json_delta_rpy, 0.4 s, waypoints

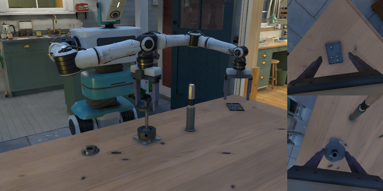R 402 -6 158, 0 2 -100, 97 26 0, 86. L 353 630 59, 0 0 -100, 62 78 0, 112. Base. Camera 1305 -593 540, -81 51 -30, 54 84 -1

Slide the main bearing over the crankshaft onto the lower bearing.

{"right": {"position": {"x": 0.9, "y": -1.9, "z": -39.8}, "rotation": {"roll": -1.2, "pitch": -0.3, "yaw": -0.1}, "grip": 0.59}, "left": {"position": {"x": -0.1, "y": -0.2, "z": 0.3}, "rotation": {"roll": 0.0, "pitch": 0.1, "yaw": 0.0}}, "base": {"forward": -0.1, "left": 0.0, "turn_left": 0.0}}
